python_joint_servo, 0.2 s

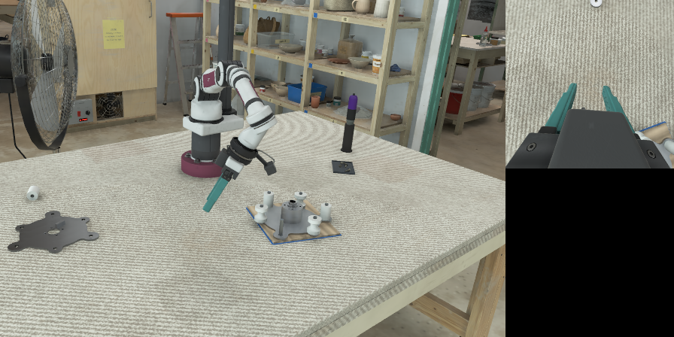R joints 22 64 42 -58 102 86, 445 -292 890, -30 -35 -89, -72 69 -3, 47. Camera 1332 -920 1419, -70 60 -37, 63 77 6
arm.servo_j([0.378, 1.116, 0.739, -1.008, 1.778, 1.501])
arm.gripper.move(0.047)

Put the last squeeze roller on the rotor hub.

arm.servo_j([0.493, 1.104, 0.743, -0.965, 1.751, 1.506])
arm.gripper.move(0.051)
